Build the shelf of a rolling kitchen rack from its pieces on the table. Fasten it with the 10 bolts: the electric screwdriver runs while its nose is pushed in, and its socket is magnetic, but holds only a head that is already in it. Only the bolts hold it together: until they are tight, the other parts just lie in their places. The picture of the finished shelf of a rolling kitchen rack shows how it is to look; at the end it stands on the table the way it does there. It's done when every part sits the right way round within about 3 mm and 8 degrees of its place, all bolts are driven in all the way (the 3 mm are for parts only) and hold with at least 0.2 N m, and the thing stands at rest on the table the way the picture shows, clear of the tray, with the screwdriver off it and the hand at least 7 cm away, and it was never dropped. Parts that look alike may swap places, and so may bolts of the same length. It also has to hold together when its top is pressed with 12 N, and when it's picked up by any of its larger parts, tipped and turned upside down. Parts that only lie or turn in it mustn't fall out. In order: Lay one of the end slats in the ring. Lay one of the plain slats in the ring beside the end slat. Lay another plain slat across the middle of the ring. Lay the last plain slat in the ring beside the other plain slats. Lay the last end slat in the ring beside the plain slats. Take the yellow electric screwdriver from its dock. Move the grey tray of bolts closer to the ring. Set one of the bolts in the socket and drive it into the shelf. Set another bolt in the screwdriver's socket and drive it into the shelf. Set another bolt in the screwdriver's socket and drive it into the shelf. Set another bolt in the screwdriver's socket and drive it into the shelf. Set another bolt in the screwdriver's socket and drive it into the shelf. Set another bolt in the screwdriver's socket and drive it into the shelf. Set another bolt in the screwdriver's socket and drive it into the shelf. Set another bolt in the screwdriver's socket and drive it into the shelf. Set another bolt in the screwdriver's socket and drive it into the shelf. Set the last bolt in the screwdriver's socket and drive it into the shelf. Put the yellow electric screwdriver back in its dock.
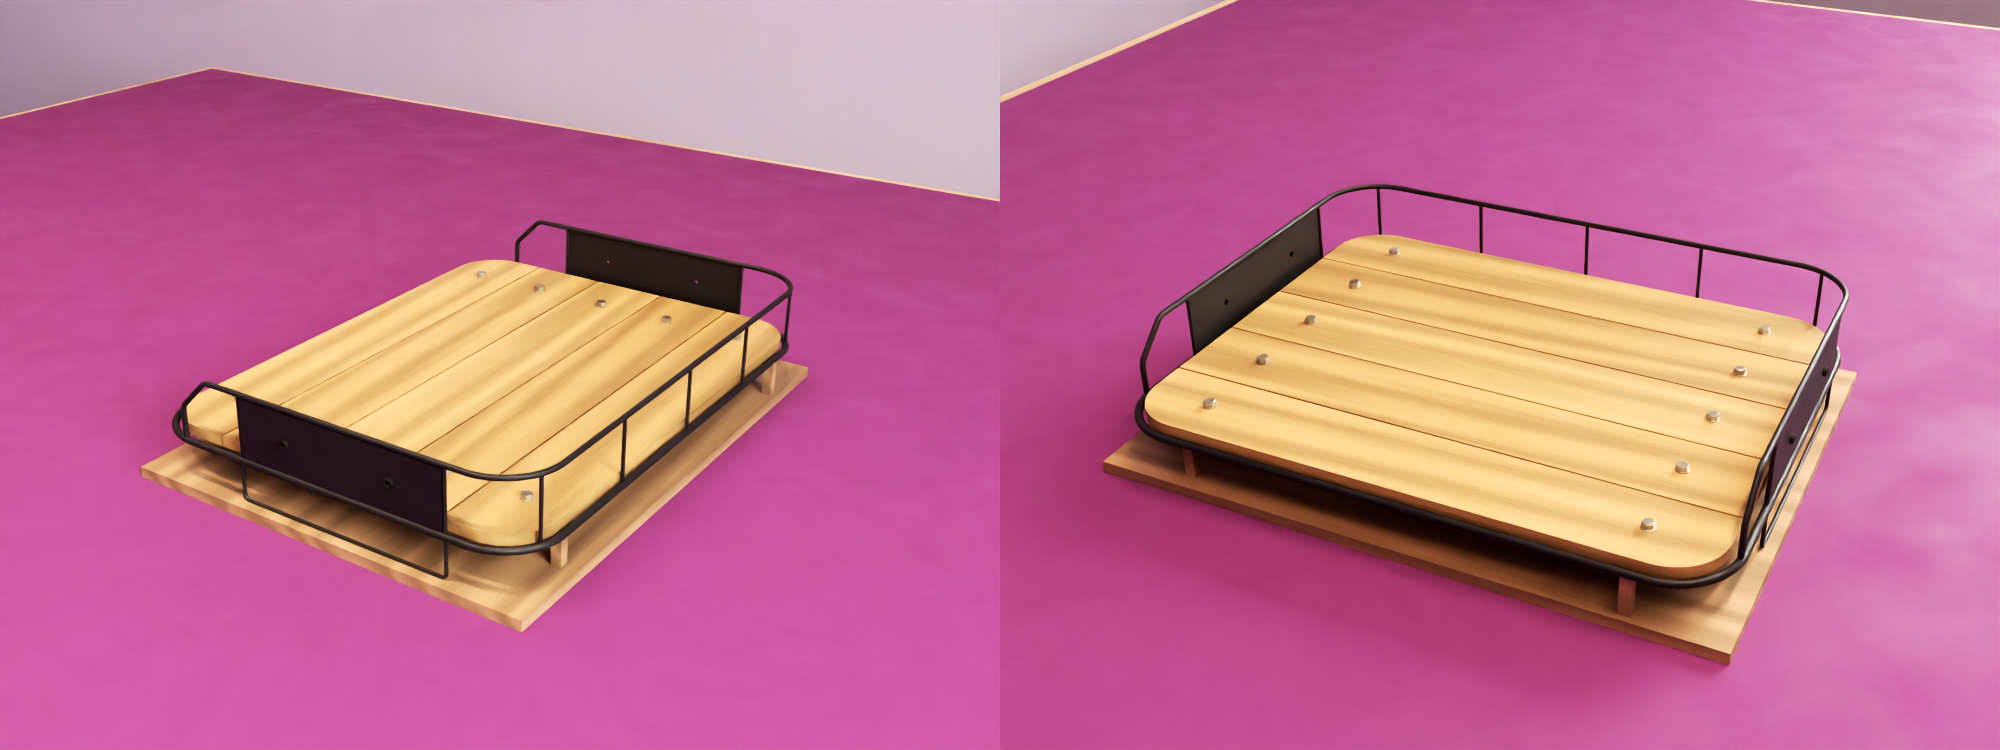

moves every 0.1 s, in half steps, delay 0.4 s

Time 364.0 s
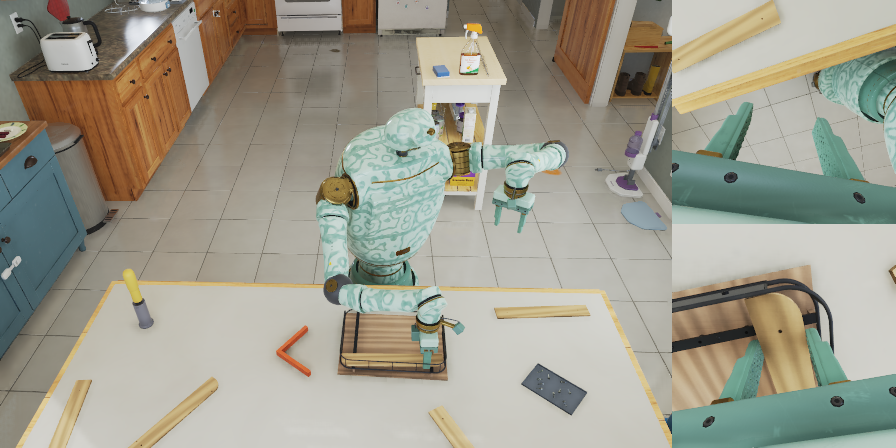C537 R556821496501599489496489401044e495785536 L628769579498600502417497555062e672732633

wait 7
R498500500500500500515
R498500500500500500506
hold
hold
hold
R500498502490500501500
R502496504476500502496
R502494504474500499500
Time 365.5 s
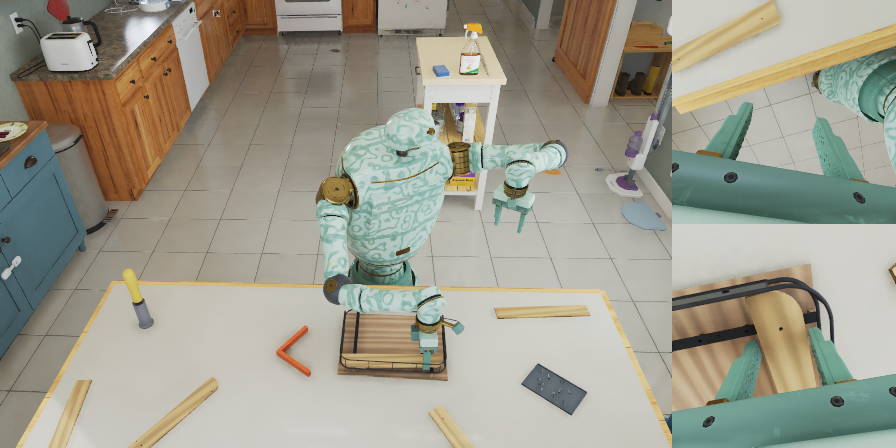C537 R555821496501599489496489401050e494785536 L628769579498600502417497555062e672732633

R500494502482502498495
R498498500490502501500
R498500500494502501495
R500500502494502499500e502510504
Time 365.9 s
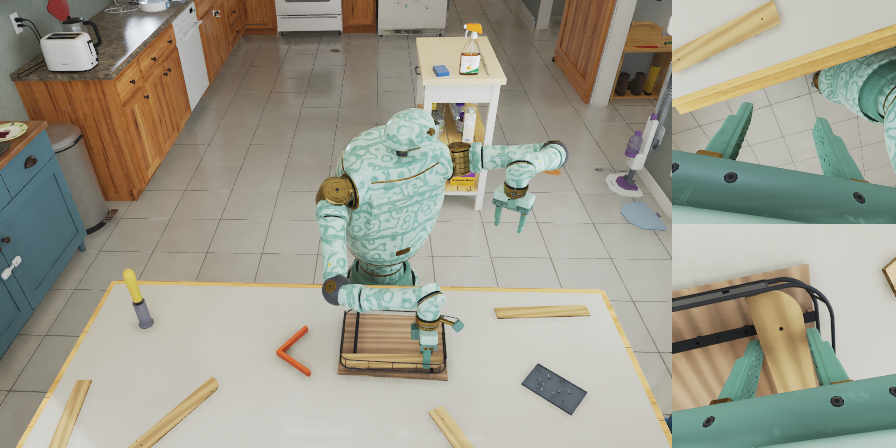C537 R555820497500598480496480402046e493787537 L628769578498600502417497555062e672732633

R500500502496502500495
hold
R500500500498502500495
R498502500
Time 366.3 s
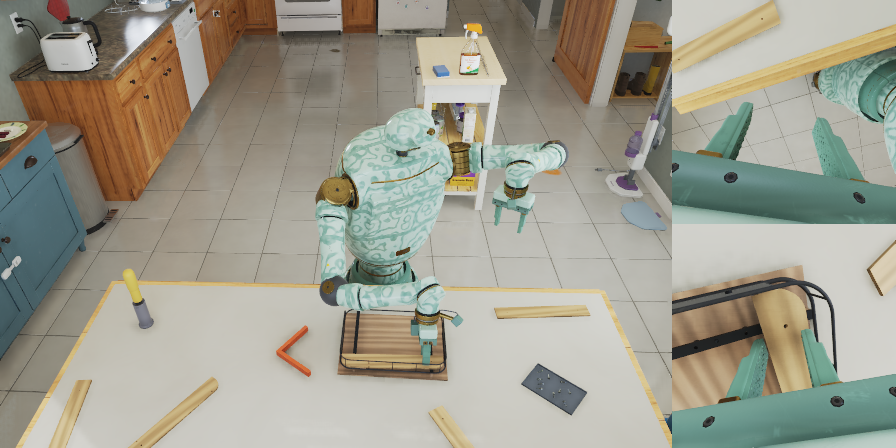C537 R555820497500595470495470405036e491788537 L628769578498600502417497555062e672732633

R498502500500502500500
hold
R500500498
R500498498500502500500
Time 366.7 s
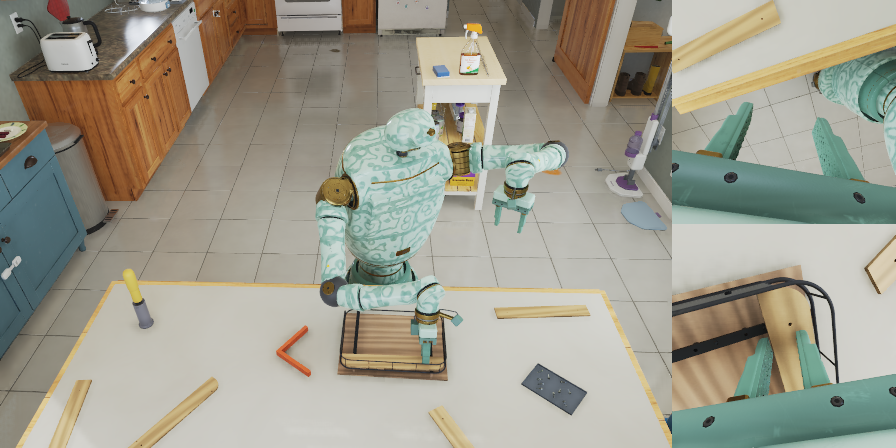C537 R555820497500595468493468405026e492789538 L628769578498600502417497555062e672732633

R498498498
hold
hold
hold
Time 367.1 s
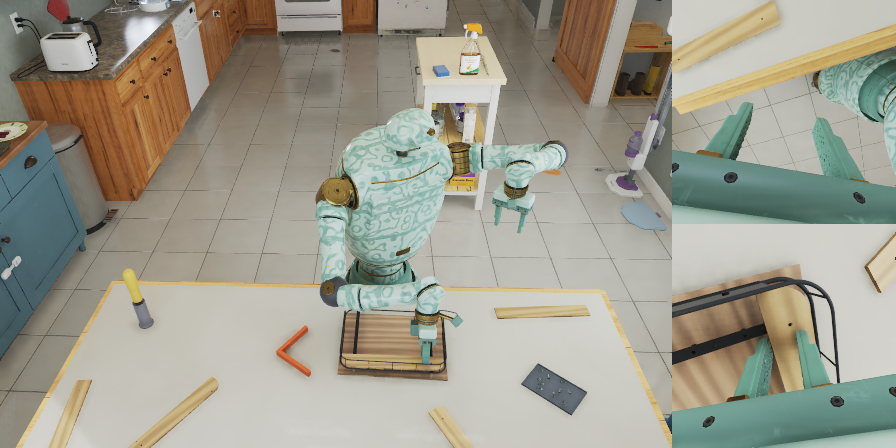C537 R555820497499595468493468406026e492789538 L628769578498600502417497555062e672732633

hold
hold
hold
hold
R500498500
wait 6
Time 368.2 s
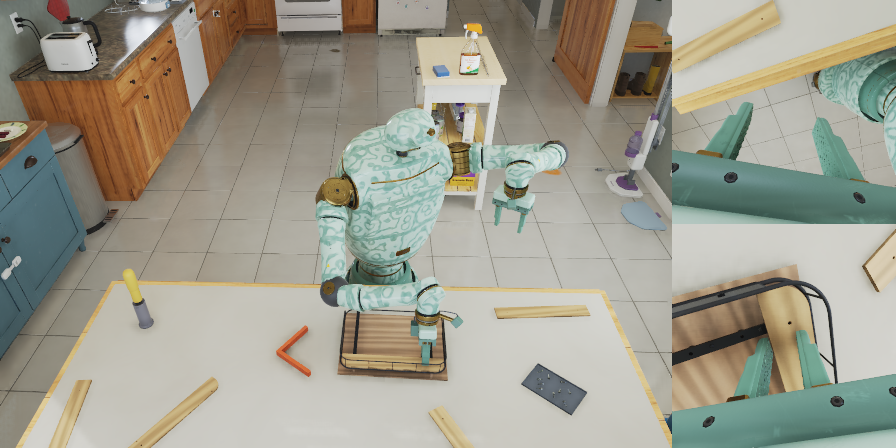C537 R555820496499595468492468406026e492789538 L628769578498600502417497555062e672732633

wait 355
R500496502 L500500502
R499486510 L508508505
R500472518 L517518512
R502450522 L534534521
R509434527502500500506 L548548527
R530444543508504499500e515436471 L557558534
R550462559514508497513 L559558536
R563480569519510496500 L553554535
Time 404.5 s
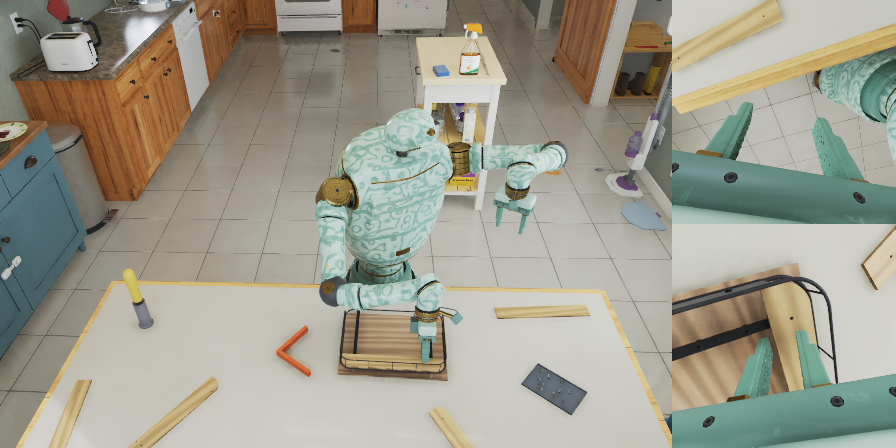C537 R555817498499595468492468406026e491788537 L630771580498600502417497555062e673734635

R573492576522512496507 L543546532
R577498578522512496500 L530532523
R575500578520510496507 L519518514
R569500573519510496500 L509508507
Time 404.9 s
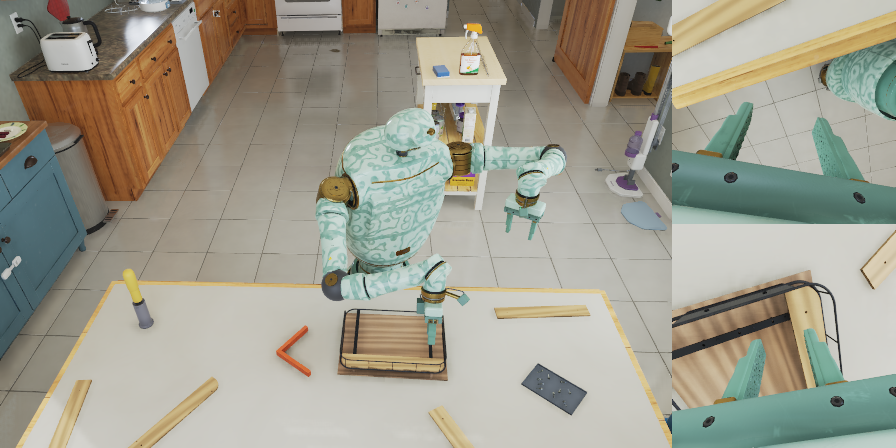C537 R561806507499596473489473404041e495776532 L642783586497600502417497555062e677744648

R560498566517508496500
R542498546512506497500
R526498525508504499500
R511498511
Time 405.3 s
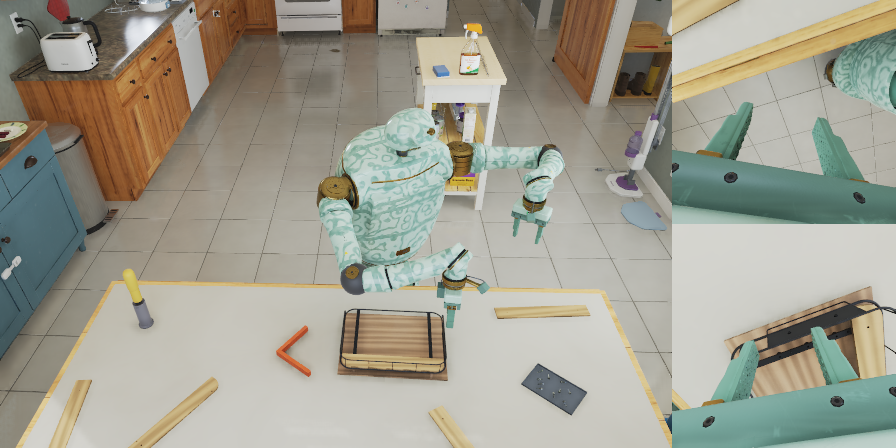C537 R577806524500599488480489403055e510771532 L649791591497600502417497555062e678749657

R502498504500500498505
hold
R498500500500500500497
hold
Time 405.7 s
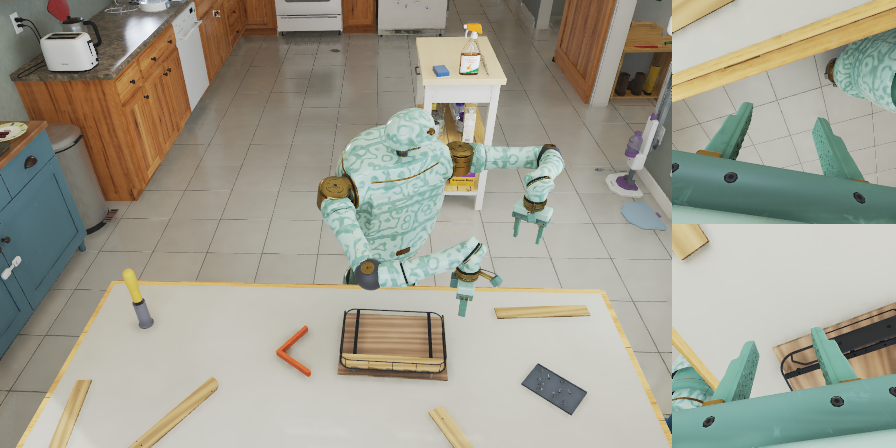C537 R587806534501600498474498403055e519770535 L650791592498600502417497555062e678749657

hold
hold
hold
hold
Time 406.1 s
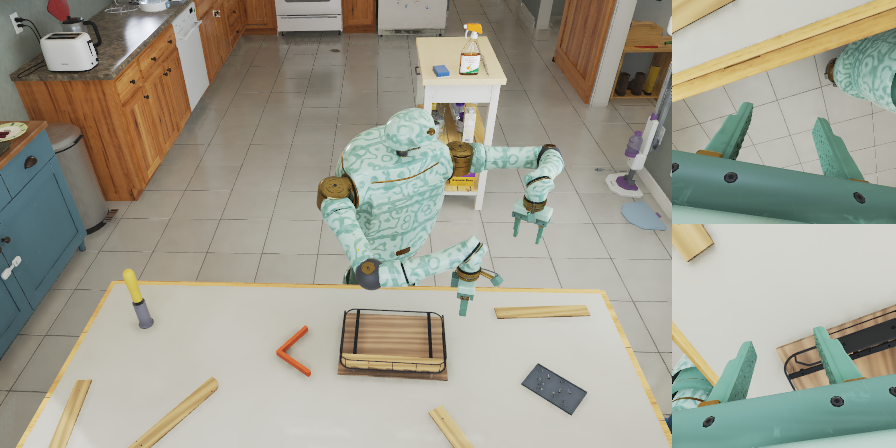C537 R588806535502600498474499403060e519770535 L650791592498600502417497555062e678749657

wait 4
B501501502
B504505507
B508510513
R504500502 B511515519
B514519524
B517522529
B518524532
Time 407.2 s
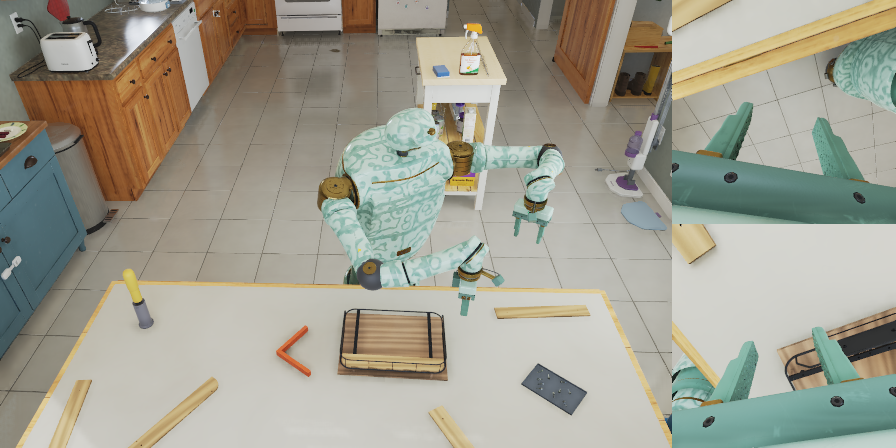C537 R590806535502600498475499403057e521770534 L651791593498600502416497554062e679749658

B519526534
B520527535
B520526534
B518524531
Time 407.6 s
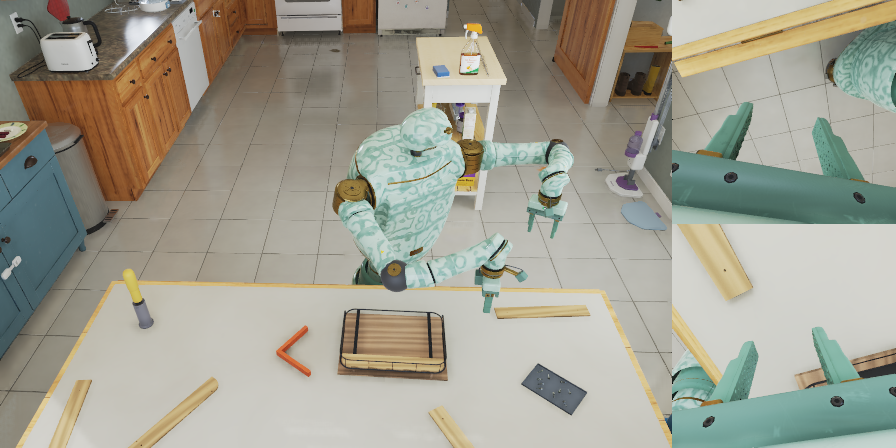C537 R609806538502600498482499402057e540770532 L666791600498600502412497548062e689749667

B517522529
B514519524
B511515519
B508510513
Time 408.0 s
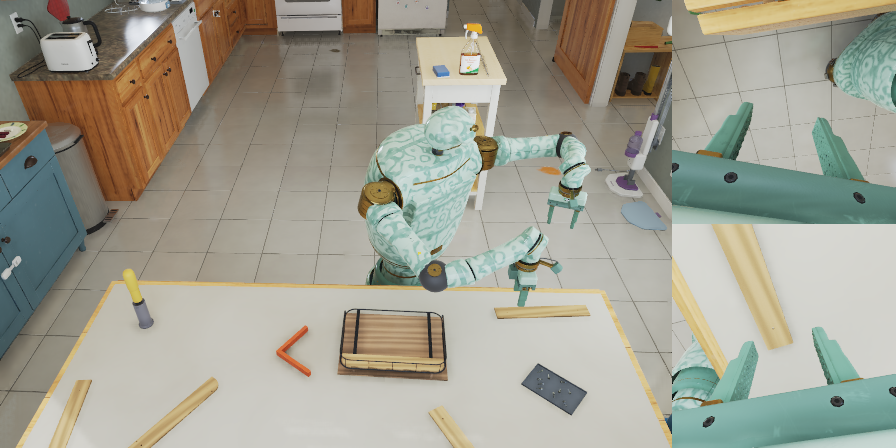C537 R635806544502600499493499400057e567770531 L685791611497600502408497539062e701749681

B504504506
hold
hold
hold
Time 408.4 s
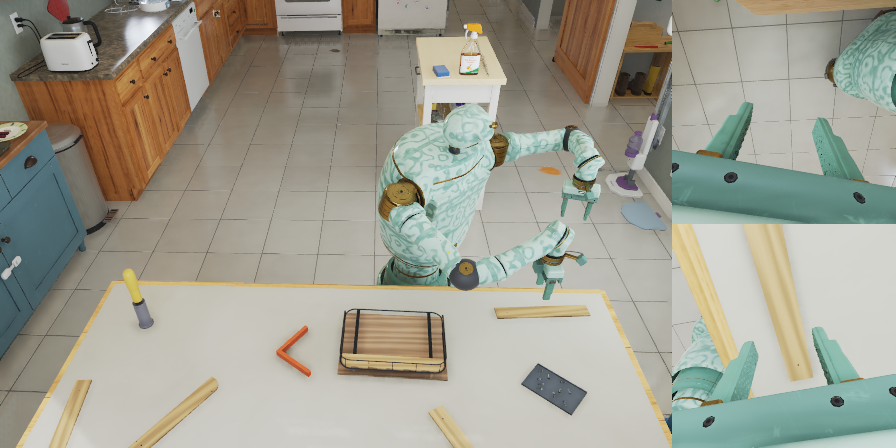C537 R654806550502600499500499400057e587770532 L699791621497600502405497531062e709749692

hold
hold
hold
hold
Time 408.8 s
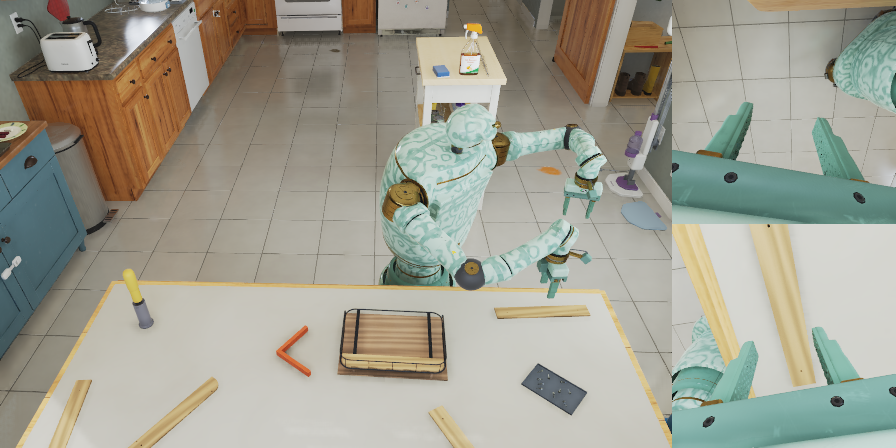C537 R656806551502600499502499400057e590770533 L700791623497600502405497530062e710749694

hold
hold
hold
hold
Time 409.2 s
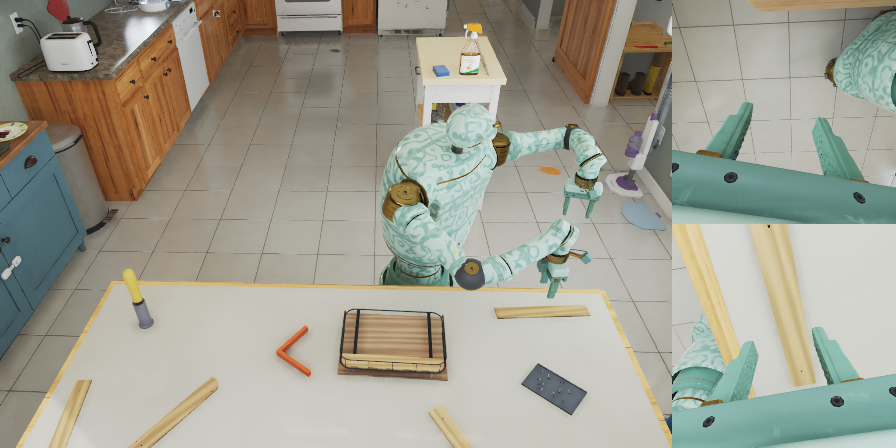C537 R656806551502600499502499400057e590770533 L700791623497600502405497530062e710749693

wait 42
R498508500
R498520498
R496538496
R495554493
R497564494
R500564496
R502556498
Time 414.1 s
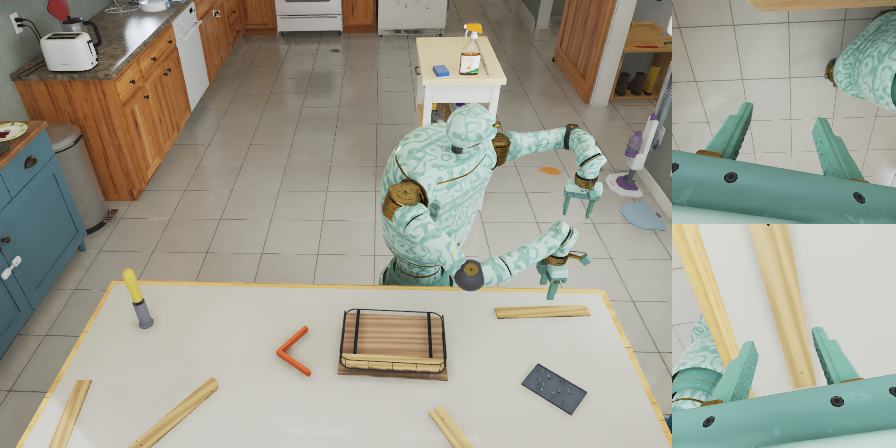C537 R656808551502600499502499400057e589772533 L700791623497600502405497530062e710749693

R500542498
R500526500
R500514502
R500508502
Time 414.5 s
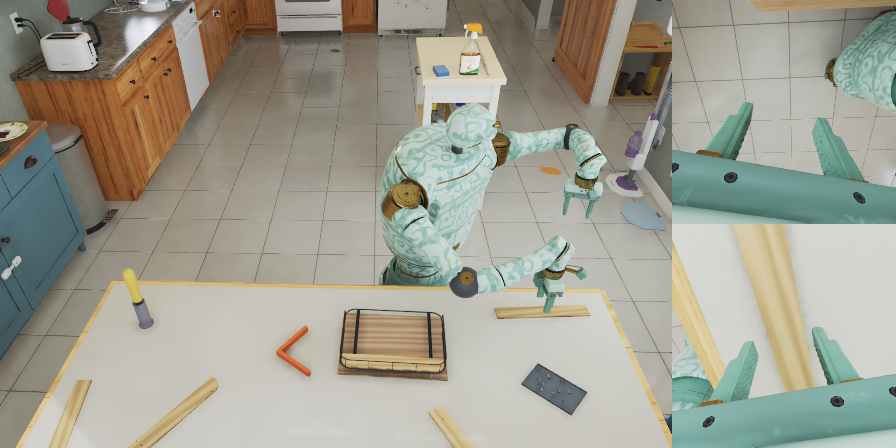C537 R656822549501600499501499400057e587781536 L700791623497600502405497530062e710749693

hold
hold
R498498500500500500495
hold
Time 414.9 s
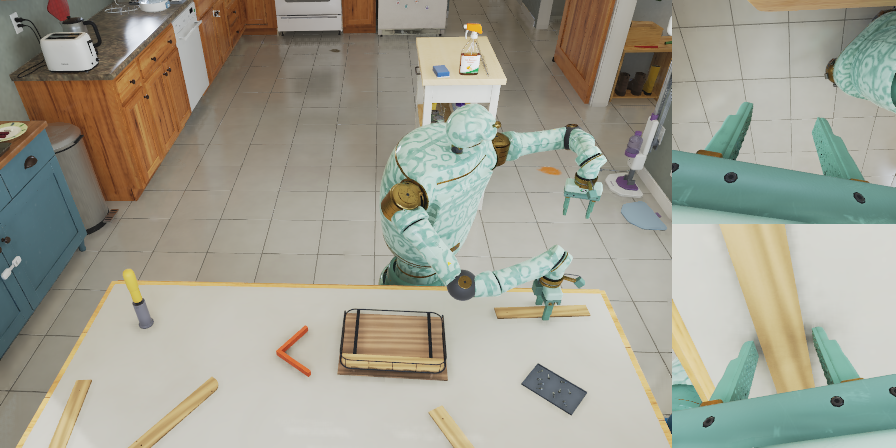C537 R656828549502600499501499400057e586786538 L700791623497600502405497530062e710749693

R500498500500500500495
hold
R500498502500500500495
hold
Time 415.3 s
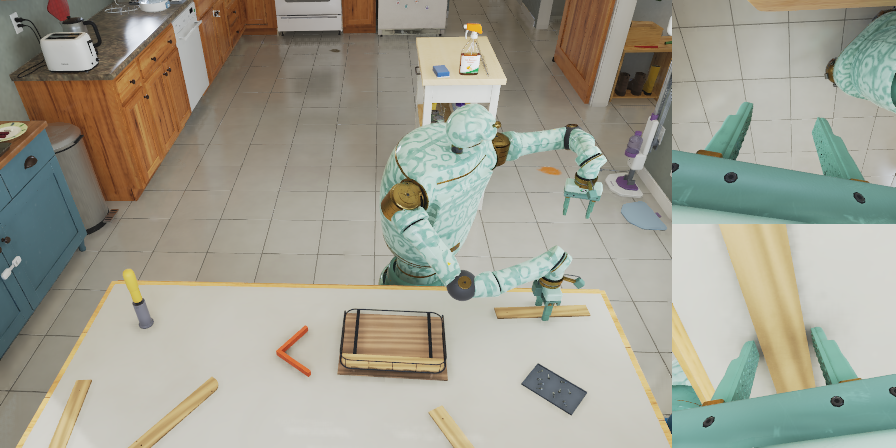C537 R656829549502600499501499400055e586786538 L700791623497600502405497530062e710749693

R498498500500500500495
hold
hold
hold
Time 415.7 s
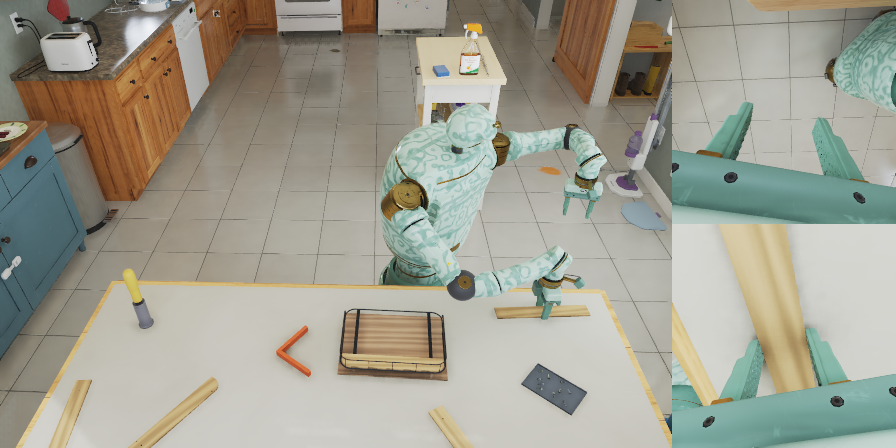C537 R656829549502600499501499400045e586786538 L700791623497600502405497530062e710749693

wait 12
R500494502
R498484502
R498466502
R498442502
R490424499500508500500
R471418493500520500500
